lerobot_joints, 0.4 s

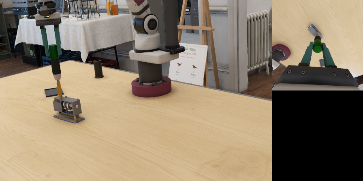R joints 7 22 87 -24 84 99, 412 -47 254, 0 0 -100, 77 -64 0, 30. Camera 1064 1154 505, -62 -73 -30, -74 66 -9
{"j1.pos": 6.5, "j2.pos": 21.7, "j3.pos": 86.9, "j4.pos": -24.2, "j5.pos": 84.4, "j6.pos": 99.0, "grip.pos": 38}

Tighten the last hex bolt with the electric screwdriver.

{"j1.pos": 6.5, "j2.pos": 21.8, "j3.pos": 87.7, "j4.pos": -23.7, "j5.pos": 83.1, "j6.pos": 99.5, "grip.pos": 0}
